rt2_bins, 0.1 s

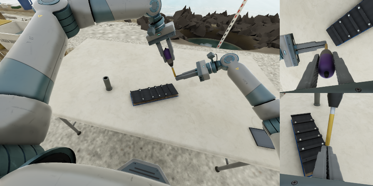R 686 -91 875, -2 82 -58, 100 1 -1, 2. L 685 -11 1003, 4 -47 -88, -2 88 -47, 33. Base. Head 14 50. Camera 132 18 1340, 62 16 -77, 24 -97 0

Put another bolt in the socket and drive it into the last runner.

0 128 129 129 128 128 128 248 128 128 128 128 128 127 255 128 128 128 128 128
